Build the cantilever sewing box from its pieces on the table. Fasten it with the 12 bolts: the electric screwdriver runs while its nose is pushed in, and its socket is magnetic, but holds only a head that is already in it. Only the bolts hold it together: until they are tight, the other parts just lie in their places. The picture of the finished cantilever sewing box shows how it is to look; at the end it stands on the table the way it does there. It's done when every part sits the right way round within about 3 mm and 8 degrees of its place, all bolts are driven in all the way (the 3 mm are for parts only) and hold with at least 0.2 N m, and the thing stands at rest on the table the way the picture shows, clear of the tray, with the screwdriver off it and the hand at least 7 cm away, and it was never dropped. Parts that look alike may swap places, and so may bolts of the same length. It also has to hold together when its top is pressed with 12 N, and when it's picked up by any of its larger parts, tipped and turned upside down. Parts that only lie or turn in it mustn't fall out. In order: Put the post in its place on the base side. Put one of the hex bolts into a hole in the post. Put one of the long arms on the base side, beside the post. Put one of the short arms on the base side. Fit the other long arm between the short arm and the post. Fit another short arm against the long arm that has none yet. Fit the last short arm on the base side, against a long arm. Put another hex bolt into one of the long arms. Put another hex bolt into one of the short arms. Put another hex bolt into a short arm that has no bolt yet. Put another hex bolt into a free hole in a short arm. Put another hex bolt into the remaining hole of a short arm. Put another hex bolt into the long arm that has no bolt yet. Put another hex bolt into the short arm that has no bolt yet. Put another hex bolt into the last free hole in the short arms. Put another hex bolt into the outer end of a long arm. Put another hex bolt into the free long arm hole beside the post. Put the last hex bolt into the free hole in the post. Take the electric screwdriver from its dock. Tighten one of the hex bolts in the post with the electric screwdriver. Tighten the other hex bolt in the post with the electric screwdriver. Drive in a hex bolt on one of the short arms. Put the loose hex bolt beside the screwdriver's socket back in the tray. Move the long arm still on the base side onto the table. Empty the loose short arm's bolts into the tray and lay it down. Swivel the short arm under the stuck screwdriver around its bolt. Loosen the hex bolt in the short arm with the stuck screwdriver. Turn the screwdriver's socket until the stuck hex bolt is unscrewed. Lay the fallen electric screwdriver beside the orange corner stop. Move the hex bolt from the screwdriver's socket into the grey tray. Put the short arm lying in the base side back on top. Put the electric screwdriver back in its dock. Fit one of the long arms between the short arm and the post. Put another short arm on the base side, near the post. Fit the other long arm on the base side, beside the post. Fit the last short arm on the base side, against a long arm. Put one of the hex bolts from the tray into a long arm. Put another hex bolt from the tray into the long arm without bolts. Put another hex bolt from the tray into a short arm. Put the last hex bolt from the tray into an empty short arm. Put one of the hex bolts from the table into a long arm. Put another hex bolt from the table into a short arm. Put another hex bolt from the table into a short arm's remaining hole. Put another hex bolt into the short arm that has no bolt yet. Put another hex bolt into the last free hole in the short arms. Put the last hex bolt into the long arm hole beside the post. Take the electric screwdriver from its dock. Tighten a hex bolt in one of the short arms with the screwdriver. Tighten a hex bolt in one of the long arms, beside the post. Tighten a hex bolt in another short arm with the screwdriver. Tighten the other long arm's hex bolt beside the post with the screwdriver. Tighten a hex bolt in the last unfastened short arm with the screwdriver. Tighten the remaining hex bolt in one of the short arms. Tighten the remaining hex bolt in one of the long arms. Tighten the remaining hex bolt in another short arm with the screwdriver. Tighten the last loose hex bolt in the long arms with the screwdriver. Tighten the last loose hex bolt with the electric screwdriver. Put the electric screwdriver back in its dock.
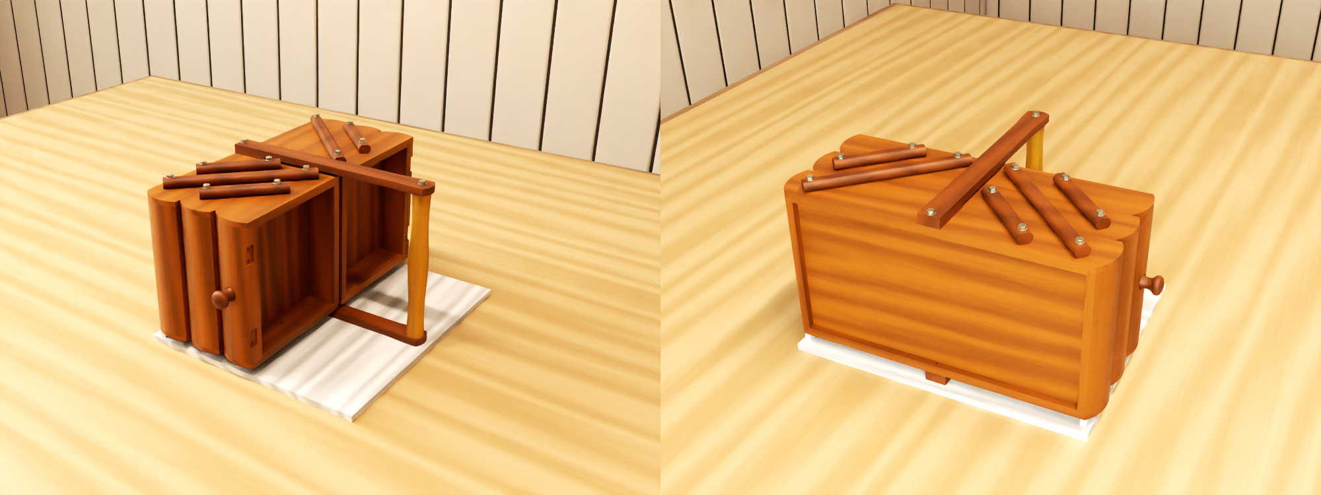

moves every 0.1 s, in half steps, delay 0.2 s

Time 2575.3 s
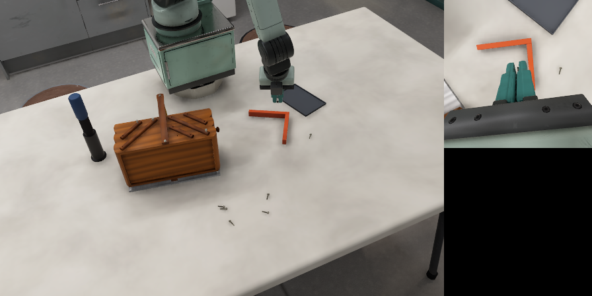C544 R523700503508596525598497480006e493572519

R429460435467544512500
R426460441468544516500
R423458446471544519500
R417456449471546522500
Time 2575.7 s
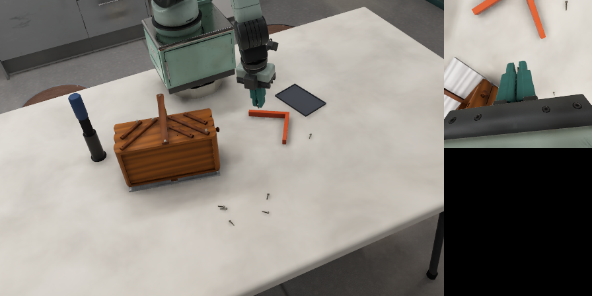C544 R507691488504600498586496449006e489563529

R411458452472548526500
R412464459474548527500
R416472466476544530500
R426484473481540529500
